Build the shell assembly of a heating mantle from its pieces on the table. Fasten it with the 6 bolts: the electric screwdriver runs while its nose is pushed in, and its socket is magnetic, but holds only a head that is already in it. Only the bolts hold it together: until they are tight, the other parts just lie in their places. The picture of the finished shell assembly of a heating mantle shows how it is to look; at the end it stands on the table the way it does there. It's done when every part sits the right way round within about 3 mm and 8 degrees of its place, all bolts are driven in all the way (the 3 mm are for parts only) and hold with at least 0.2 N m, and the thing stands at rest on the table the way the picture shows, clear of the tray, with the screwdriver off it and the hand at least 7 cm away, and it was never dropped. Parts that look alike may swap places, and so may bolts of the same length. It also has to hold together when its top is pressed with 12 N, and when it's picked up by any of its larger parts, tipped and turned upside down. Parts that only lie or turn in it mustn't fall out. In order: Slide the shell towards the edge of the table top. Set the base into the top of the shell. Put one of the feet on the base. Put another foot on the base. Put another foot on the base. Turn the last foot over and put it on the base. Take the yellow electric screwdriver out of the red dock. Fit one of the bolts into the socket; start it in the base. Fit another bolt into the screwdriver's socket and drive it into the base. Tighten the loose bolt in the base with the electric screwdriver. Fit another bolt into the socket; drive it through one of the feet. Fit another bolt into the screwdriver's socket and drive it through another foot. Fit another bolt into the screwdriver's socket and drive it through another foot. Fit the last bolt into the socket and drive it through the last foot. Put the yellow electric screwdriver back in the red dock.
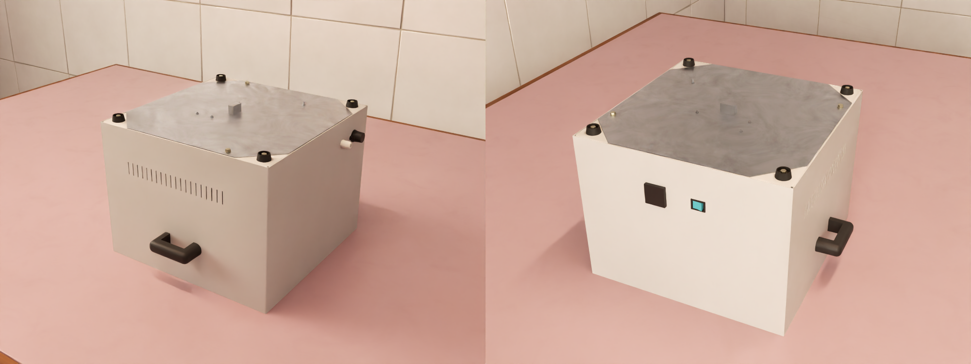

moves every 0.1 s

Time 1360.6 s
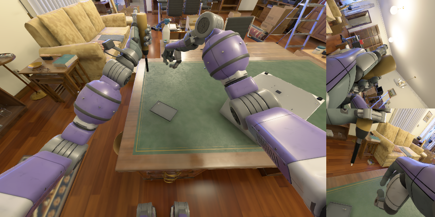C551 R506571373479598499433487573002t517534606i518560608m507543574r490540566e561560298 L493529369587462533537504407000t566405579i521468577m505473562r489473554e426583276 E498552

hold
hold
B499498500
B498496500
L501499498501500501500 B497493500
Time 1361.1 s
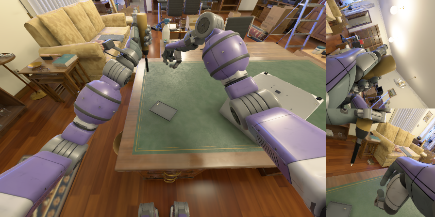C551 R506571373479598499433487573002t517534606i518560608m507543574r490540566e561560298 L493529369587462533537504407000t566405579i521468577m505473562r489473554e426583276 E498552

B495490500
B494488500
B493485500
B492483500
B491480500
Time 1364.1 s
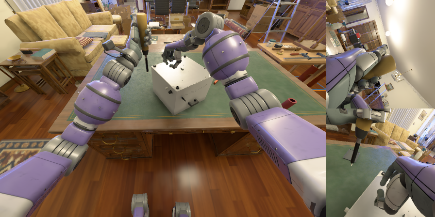C551 R506571373479598499433487573002t517534606i518560608m507543574r490540566e560560299 L493529369587462533537505407000t566405579i521468577m505473562r489473554e424584276 E498551

B484466500
B485468500
B485469500
B486470500
B487473500
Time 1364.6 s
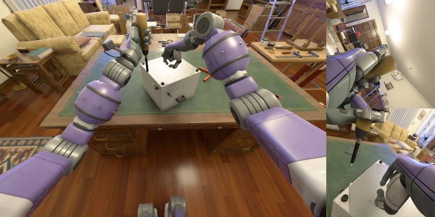C551 R506571373479598499433487573002t517534606i518560608m507543574r490540566e560560299 L493529369587462533537505407000t566405579i521468577m505473562r489473554e424584276 E498551

B488475500
B489478500
B490479500
B491482500
B492484500
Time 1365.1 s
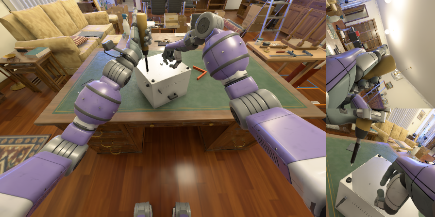C551 R506571373479598499433487573002t517534606i518560608m507543574r490540566e560560298 L493529369587462533537505407000t566405579i521468577m505473562r489473554e425584276 E498551

B494487500
B495489500
B496491500
B497494500
hold
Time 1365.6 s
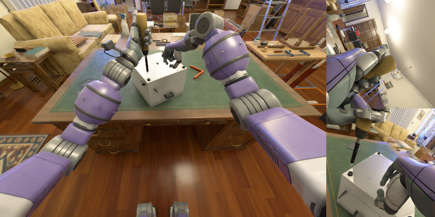C551 R506571373479598499433486573002t517534606i518560608m507543574r490540566e561560298 L493529369587462533537505407000t566405579i521468577m505473562r489473554e426584276 E498551

hold
hold
hold
hold
hold
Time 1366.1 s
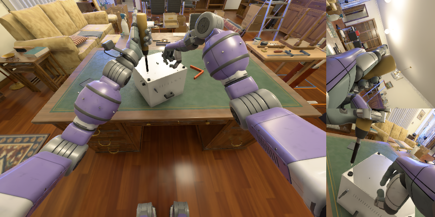C551 R506571373479598499433487573002t517534606i518560608m507543574r490540566e561560298 L493529369587462533537505407000t566405579i521468577m505473562r489473554e426584275 E498552

hold
hold
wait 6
E500499
E507486
E519462
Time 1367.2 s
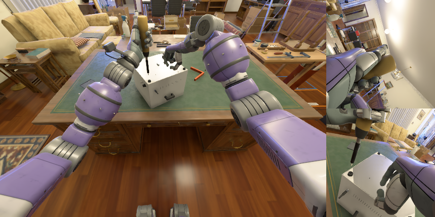C550 R508571373479598499434487574002t517534606i518560608m507543574r490540566e562561297 L495530368587462532536505407000t566405579i521468577m505473562r489473554e427584276 E499550

E530441
E532438
E523455
hold
hold
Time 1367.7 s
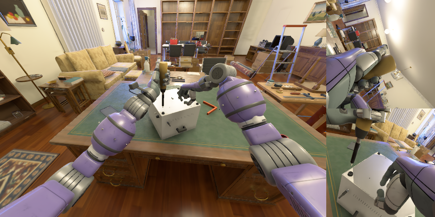C536 R525576368479598502444487581002t517534606i518560608m507543574r490540566e570565286 L512534365590462521524505403000t566405579i521468577m505473562r489473554e432589282 E506536

hold
hold
hold
hold
hold
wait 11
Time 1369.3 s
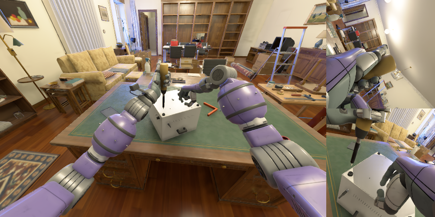C535 R526576368479598502444487582002t517534606i518560608m507543574r490540566e570565285 L512534365590462521524505403000t566405579i521468577m505473562r489473554e433589282 E506536

hold
hold
hold
hold
hold
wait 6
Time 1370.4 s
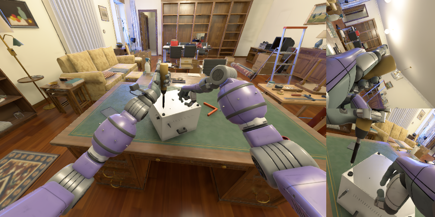C535 R526576368479598502444487582002t517534606i518560608m507543574r490540566e570565285 L512534365590462521524505403000t566405579i521468577m505473562r489473554e433589282 E506536

hold
hold
hold
hold
hold
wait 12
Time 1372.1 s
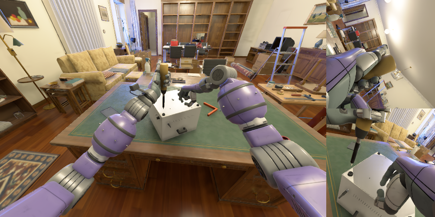C535 R526576368479598502444487582002t517534606i518560608m507543574r490540566e570565285 L512534365590462521524505403000t566405579i521468577m505473562r489473554e433589282 E506536

hold
hold
hold
hold
hold
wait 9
